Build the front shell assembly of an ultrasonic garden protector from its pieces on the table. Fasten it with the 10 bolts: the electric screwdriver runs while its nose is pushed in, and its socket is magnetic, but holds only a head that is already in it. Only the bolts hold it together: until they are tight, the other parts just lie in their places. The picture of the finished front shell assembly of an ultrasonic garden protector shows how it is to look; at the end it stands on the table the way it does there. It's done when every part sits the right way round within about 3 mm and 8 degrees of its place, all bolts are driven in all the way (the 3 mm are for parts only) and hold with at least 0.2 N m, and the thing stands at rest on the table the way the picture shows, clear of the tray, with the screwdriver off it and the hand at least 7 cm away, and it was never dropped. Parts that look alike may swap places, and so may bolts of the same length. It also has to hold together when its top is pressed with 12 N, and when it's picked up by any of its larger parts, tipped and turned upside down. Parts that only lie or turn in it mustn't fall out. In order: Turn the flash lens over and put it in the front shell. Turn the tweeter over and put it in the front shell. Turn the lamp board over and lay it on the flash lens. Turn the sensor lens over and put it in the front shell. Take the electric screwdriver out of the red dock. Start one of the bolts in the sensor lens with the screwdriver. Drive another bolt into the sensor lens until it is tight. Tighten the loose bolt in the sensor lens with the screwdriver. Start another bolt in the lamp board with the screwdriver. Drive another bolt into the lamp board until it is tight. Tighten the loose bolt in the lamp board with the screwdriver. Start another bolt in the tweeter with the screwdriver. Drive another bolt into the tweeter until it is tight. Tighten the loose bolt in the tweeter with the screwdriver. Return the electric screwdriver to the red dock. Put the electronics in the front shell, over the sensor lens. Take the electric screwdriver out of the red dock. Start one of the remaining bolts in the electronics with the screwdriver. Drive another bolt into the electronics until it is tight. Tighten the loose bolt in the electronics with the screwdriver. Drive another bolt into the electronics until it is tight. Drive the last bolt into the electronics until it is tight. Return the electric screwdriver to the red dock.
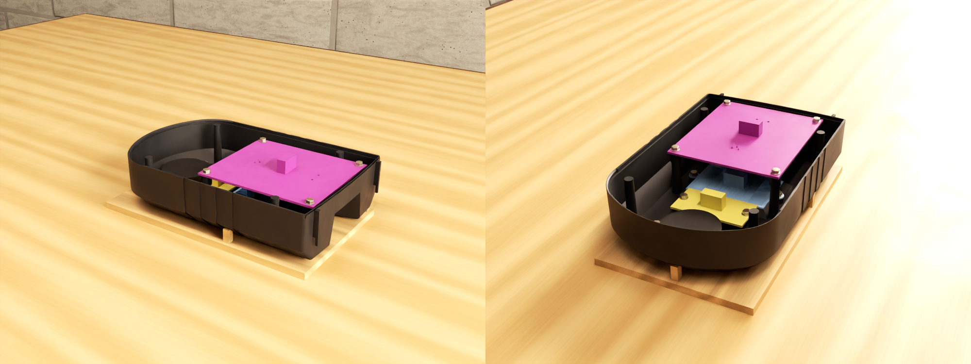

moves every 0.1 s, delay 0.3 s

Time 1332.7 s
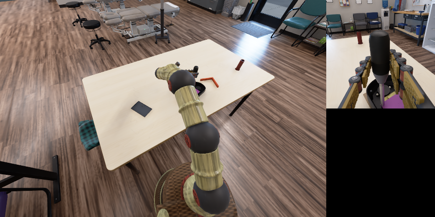C554 R560650441596518521522500402036e516585338

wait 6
R501503499
R501504499
R501505499
hold
R501505498
hold
R501505499
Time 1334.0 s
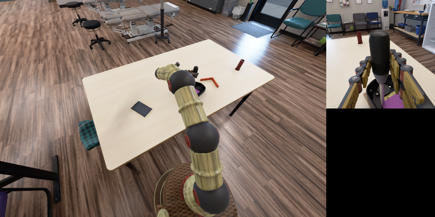C554 R560651441596518521522500402036e516585339

R501506499
hold
hold
hold
R502506499
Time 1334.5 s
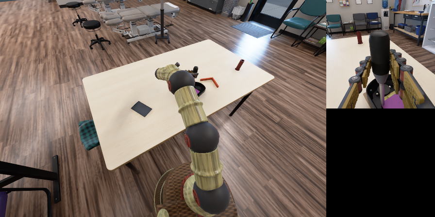C554 R560651441596518521522500402036e516586339

hold
hold
R501506498
hold
hold
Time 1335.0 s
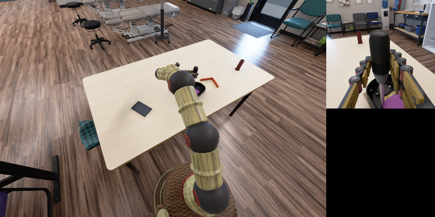C554 R560651441596518521522500402036e516586340

hold
hold
hold
R501506499
hold
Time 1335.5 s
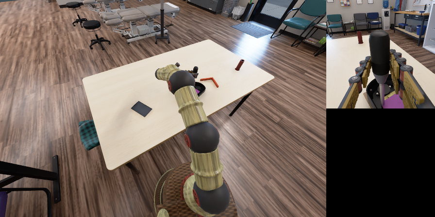C554 R560652441596518522523500403036e516585339

hold
hold
hold
hold
hold
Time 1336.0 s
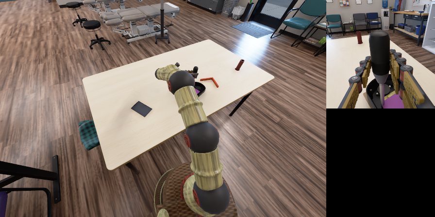C554 R560652441596518521522500402036e516586340

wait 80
R501503498
R501499498
R504497499500500503500
R507497499499500506500
R513499501499500510500
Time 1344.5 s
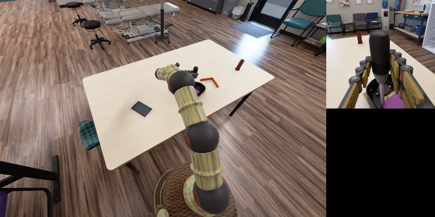C554 R560652441596518521522500402036e516586340

R518501502498500513500
R522501503497500516500
R524503503496500518500
R524505504496500518500
R524506504496500517500
